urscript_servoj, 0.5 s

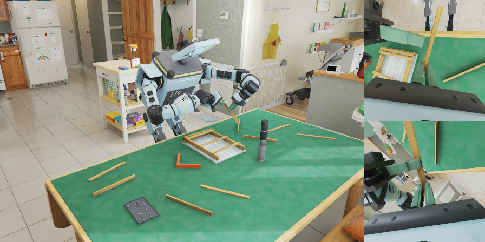R joints 92 28 -62 109 -87 48 -85, 472 70 198, 0 91 -42, -50 -37 -79, 6. L joints 120 24 -89 69 -53 96 -139, 524 84 166, -50 -37 -79, 0 91 -42, 6. Torso joints 356. Base. Camera 1703 -1288 804, -72 59 -37, 63 77 0
servoj([1.6082, 0.4939, -1.0851, 1.8993, -1.5170, 0.8405, -1.4789]) # right
rq_move(241) # right
servoj([2.1013, 0.4113, -1.5519, 1.2013, -0.9191, 1.6730, -2.4270]) # left
rq_move(241) # left
set_torso([0.356])
set_base([0.000, 0.000, 0.0000])

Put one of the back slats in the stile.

servoj([1.6063, 0.4779, -1.0934, 1.8881, -1.5302, 0.8343, -1.4759]) # right
rq_move(236) # right
rq_move(255) # left
